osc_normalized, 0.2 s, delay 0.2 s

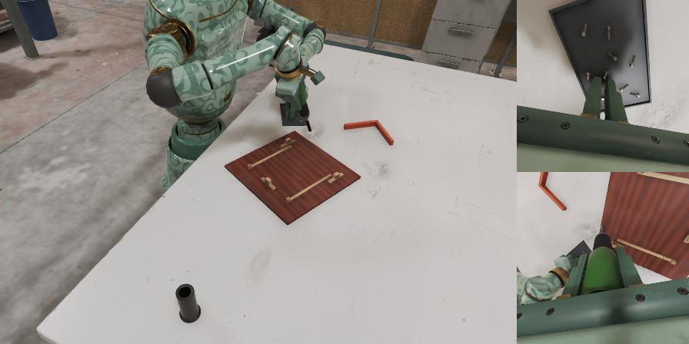R 528 -210 243, 12 43 -90, 2 -90 -43, 36. L 414 29 19, -1 0 -100, 100 -1 -1, 7. Base. Camera 815 -1074 792, -32 66 -68, 90 44 0

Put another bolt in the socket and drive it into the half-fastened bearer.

[0.000, 0.000, 0.000, 0.000, 0.000, 0.000, 0.99, -0.003, 0.021, 0.032, 0.000, 0.000, 0.000, 0.84, 0.000, 0.000, 0.000]
